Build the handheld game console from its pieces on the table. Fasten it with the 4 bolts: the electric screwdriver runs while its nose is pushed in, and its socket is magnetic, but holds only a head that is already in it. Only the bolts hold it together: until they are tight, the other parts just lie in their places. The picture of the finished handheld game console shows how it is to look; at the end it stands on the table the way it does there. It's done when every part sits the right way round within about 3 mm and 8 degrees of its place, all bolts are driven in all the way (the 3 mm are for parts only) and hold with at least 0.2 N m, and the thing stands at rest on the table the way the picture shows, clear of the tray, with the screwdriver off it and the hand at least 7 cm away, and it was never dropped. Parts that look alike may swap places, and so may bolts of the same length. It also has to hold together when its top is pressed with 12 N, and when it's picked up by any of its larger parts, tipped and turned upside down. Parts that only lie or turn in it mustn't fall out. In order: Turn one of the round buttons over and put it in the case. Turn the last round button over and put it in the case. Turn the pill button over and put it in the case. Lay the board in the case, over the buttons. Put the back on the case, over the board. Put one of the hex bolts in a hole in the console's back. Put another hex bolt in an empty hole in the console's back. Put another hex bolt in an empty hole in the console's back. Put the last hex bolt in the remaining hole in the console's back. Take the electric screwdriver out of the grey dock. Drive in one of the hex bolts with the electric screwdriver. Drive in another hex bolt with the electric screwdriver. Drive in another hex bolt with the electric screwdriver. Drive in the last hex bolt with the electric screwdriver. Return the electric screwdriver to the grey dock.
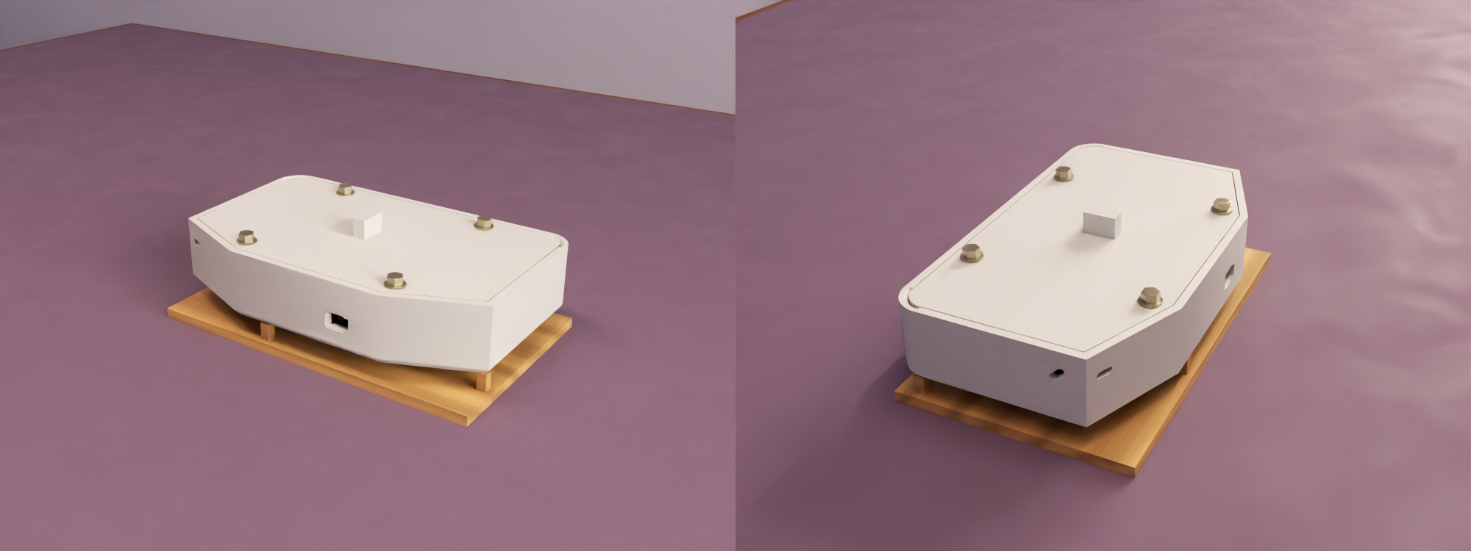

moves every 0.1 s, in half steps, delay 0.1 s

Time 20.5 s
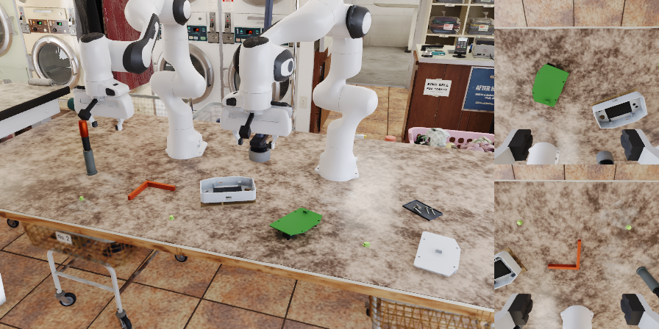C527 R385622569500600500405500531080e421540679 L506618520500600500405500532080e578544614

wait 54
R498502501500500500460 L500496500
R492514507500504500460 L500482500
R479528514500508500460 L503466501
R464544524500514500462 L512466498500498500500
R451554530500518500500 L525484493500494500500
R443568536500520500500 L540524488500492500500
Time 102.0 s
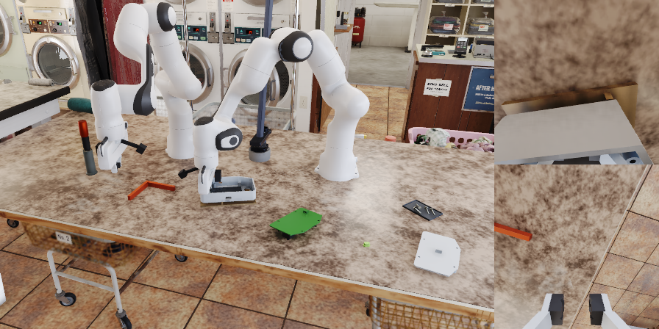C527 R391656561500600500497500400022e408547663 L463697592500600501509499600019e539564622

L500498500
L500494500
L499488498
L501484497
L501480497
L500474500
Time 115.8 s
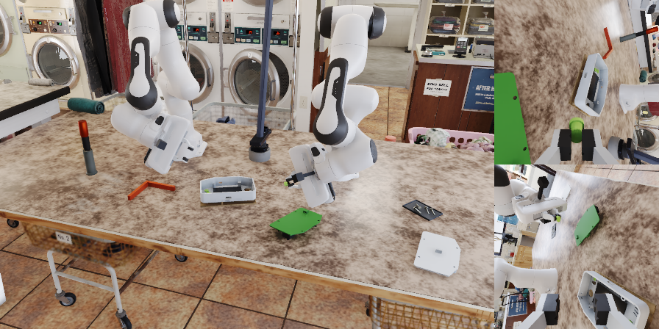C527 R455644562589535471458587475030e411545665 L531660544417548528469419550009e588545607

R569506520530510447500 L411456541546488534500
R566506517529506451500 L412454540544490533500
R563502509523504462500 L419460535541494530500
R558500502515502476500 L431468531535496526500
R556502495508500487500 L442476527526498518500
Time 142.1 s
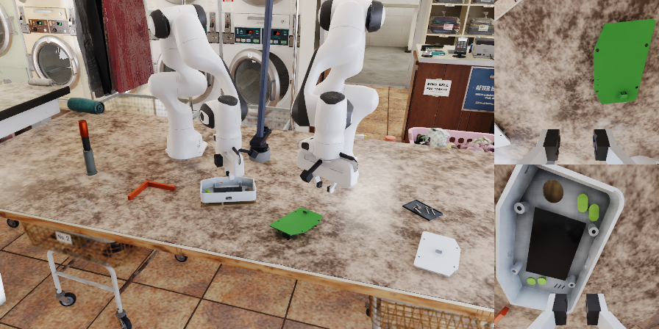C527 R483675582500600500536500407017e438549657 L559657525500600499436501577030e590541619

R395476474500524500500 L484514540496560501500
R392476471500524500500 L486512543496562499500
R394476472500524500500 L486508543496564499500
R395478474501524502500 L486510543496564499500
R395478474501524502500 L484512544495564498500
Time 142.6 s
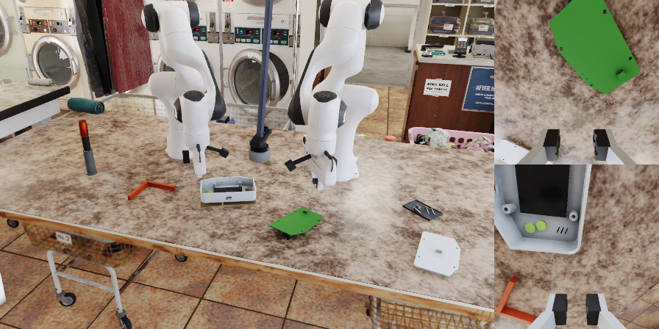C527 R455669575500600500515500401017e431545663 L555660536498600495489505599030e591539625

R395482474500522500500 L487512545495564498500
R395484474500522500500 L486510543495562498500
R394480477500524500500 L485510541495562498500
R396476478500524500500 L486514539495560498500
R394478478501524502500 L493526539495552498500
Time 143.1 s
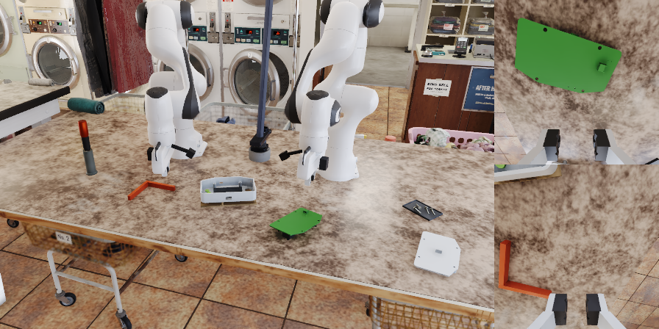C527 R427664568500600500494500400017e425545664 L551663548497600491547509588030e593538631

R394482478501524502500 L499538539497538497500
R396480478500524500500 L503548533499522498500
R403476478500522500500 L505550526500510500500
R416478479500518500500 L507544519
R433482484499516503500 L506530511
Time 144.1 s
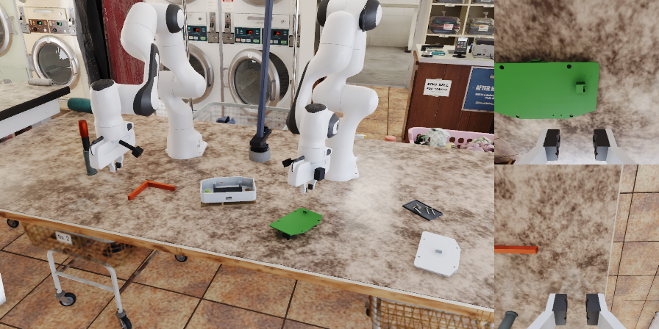C527 R391656560500600500466500406017e416547661 L552677557496599490568510573030e589540625

hold
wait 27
L500502500
L502516499
L502530499
L499548498
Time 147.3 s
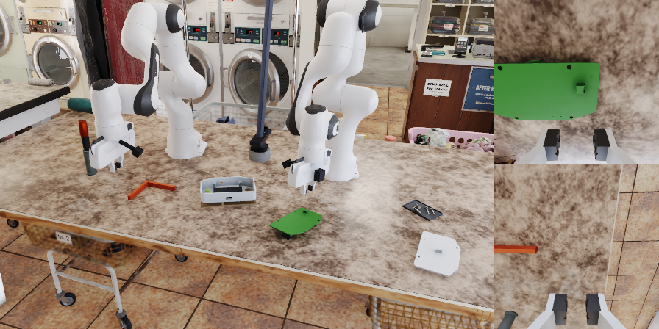C527 R391656560500600500466500406017e416547661 L552680557496599490568510573030e587540621

L497558497500498500500
L500560500
L504552501
L502538499
L499528498
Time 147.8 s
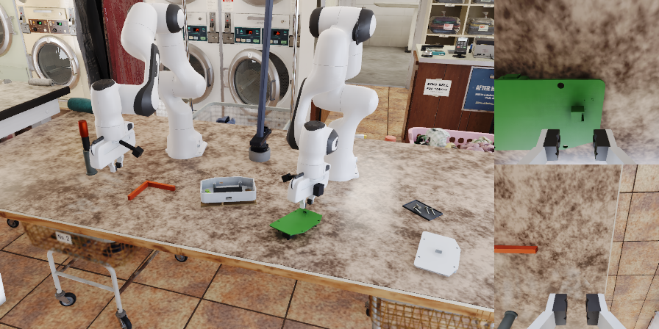C527 R391656560500600500466500406017e416547661 L552693557496599491567510573030e579547606

L499520498
L500518500
L500514500
L498512501
hold
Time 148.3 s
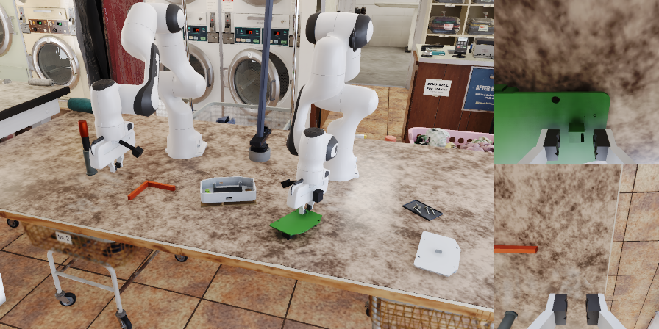C527 R391656560500600500466500406017e416547661 L552698556496599491567510573030e576550601

L500502500
hold
L500502500501500502470
hold
L500500500
hold
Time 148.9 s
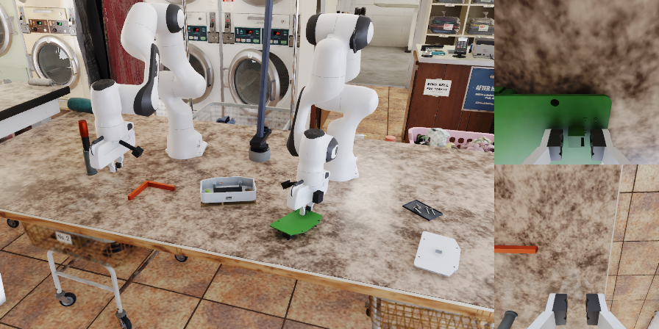C527 R391656560500600500466500406017e416547661 L552698556495599491567510573013e577551600

hold
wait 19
L500490500
L502474499
L501458497
L499450498e522470556
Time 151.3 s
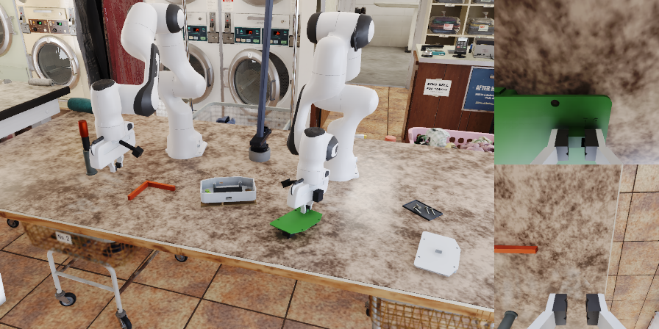C527 R391656560500600500466500406017e416547661 L552695556495599491567510573013e580547605

L496446499500496500500
L487446500500490500500
L476452498500480500500
L457462499503468503500
L441466500504456505500
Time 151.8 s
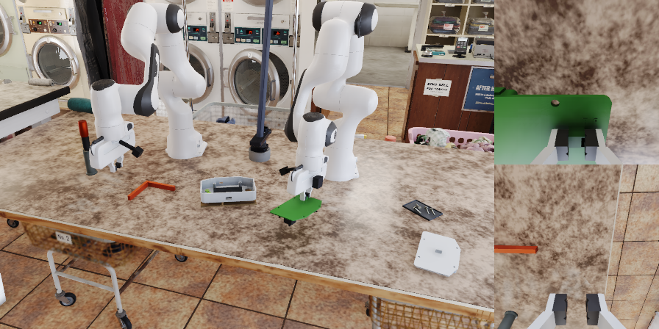C527 R391656560500600500466500406017e416547661 L549682556496599491558510581013e584542618

L429466502506444504500
L423464504503438503500
L419468510503436503500
L419472512504438505500
L420476514504440505500
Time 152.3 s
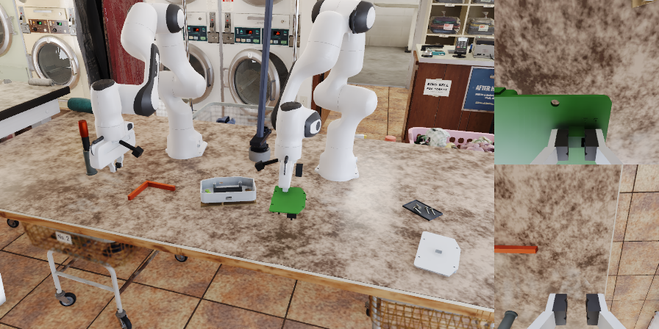C527 R391656560500600500466500406017e416547661 L529673557497600493506508600013e582541622

L421478516503442503500
L418478519503440503500
L416478522503438503500
L414480527503438503500
L417484530503440503500
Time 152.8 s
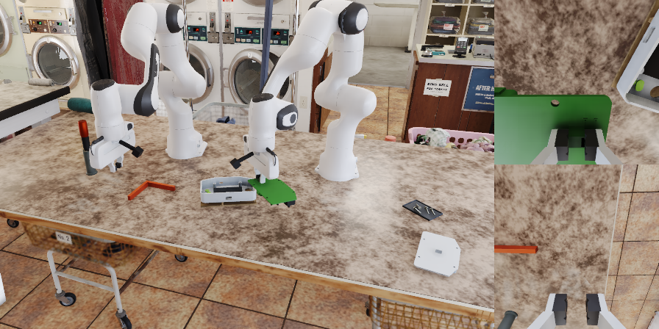C527 R391656560500600500466500406017e416547661 L507668562498600495450504587013e577542622

L420486533503442501500
L422492539504442501500
L418494542504440501500
L416496549503438501500
L415494554503438501500
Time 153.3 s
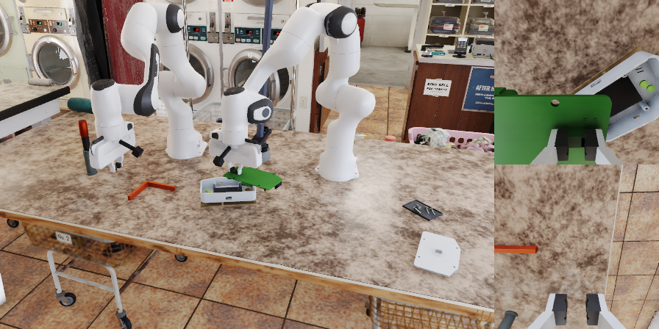C527 R391656560500600500466500406017e416547661 L485665572500600498411501546013e568546621

L422498554503442501500
L431504550502448499500
L447516541502460499500
L463532528500472500500
L480546516500484500500
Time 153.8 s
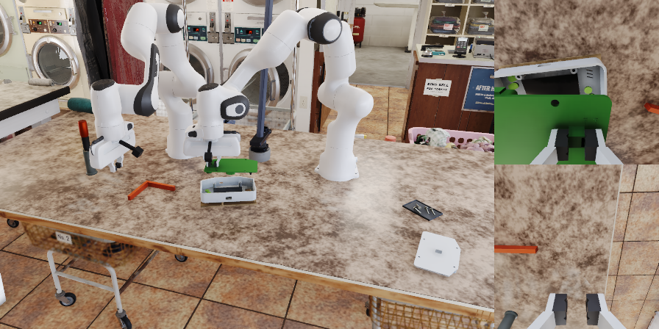C527 R391656560500600500466500406017e416547661 L468667585501600499400501500013e558550620

L491552510501492502500
L497548503
L500538500
L502524499
L501510497
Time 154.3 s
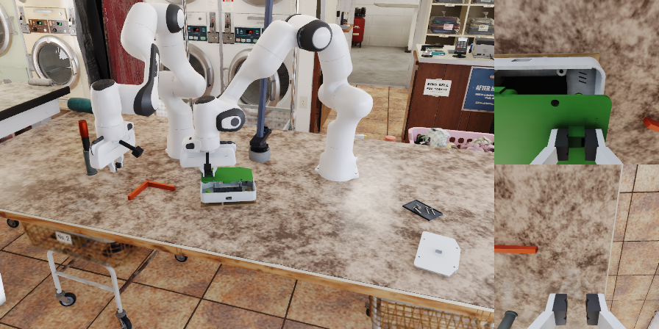C527 R391656560500600500466500406017e416547661 L465679587500600500400500494013e552555618

hold
L500500500
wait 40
L500500500497500497500
L502504499487500498500
L500508500478500497500
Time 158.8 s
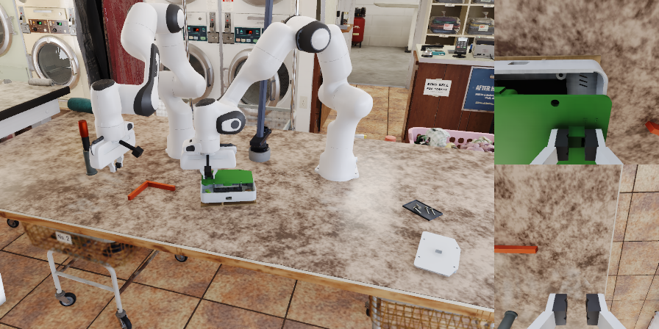C527 R391656560500600500466500406017e416547661 L466680587501600498400501494013e551555619

L501510502474500499500
L501510502476498498500
L502512499478498497500
L500512500484500497500
L500514500
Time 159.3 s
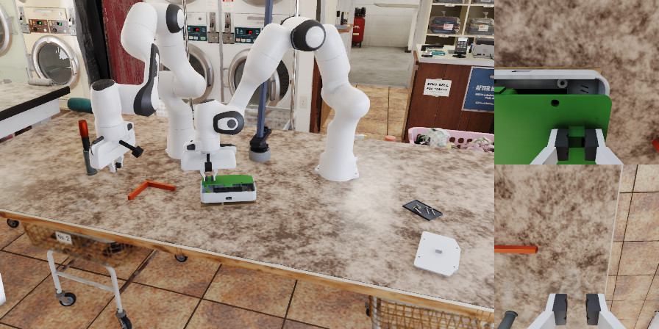C527 R391656560500600500466500406017e416547661 L466683587502597477400501493013e548556624

L499514498497500499500
L501516497
L500512500
L500510500
L499508503
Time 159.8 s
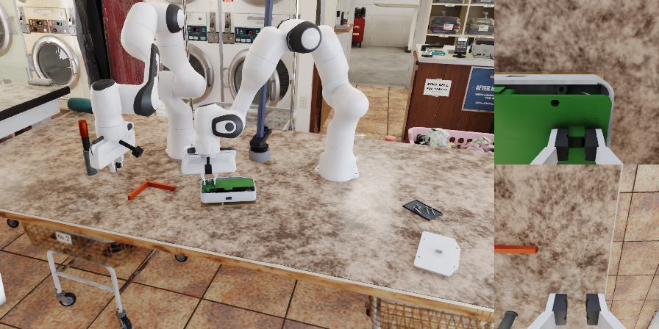C527 R391656560500600500466500406017e416547661 L466686587503597475400501493013e545558624

L499508504503500501500
L499506504507500502500
L503508501513500500500
L502510499515500501500
L500512500517500500500
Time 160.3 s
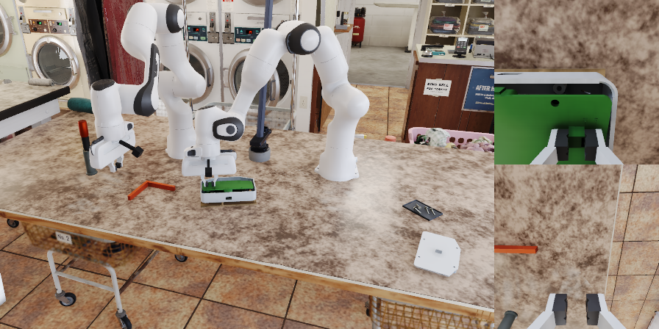C527 R391656560500600500466500406017e416547661 L466689587502598481400501493013e545559621

L500512500520500501500
L501510497520500501500
L501510497515500501500
L499508496511500500500
L501506496509498501500
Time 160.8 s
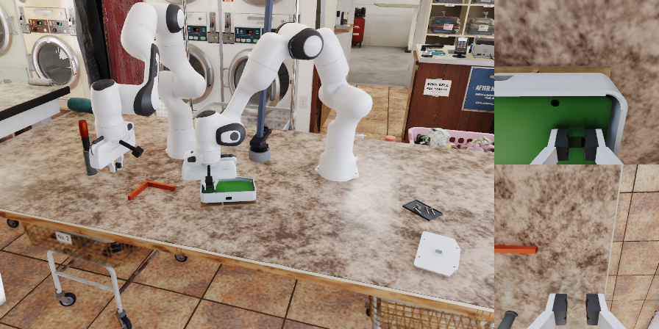C527 R391656560500600500466500406017e416547661 L466692587501600496400500494013e545561615

hold
L502502499502500499500
L501502502
hold
hold
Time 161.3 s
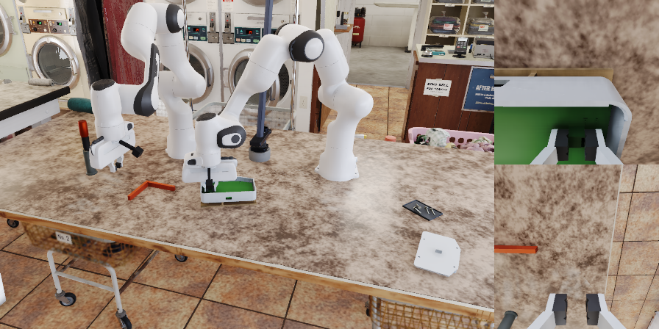C527 R391656560500600500466500406017e416547661 L466692586500600499400500493013e546561613

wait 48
L500502500500500500514
L500502500500500500505
hold
hold
hold
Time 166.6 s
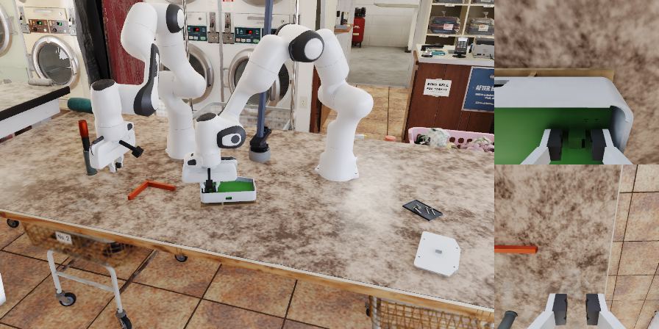C527 R391656560500600500466500406017e416547661 L466693586501600499400500493018e545562613

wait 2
L500492500
L500482500
L497474499
L496470501
L497454497
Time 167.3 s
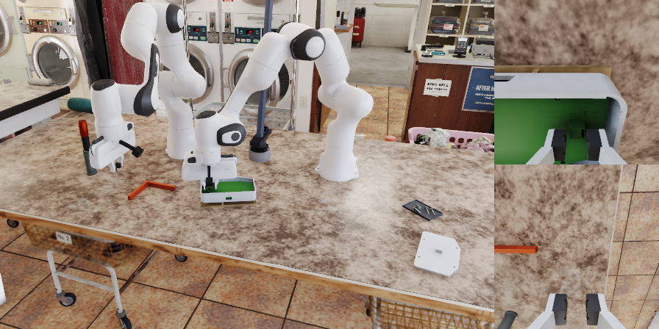C527 R391656560500600500466500406017e416547661 L466689586500600499400500493018e548559614

L503438490
L521442463500494500500
L540460435500488500500
L557476411500486500500
L558480407500486500512
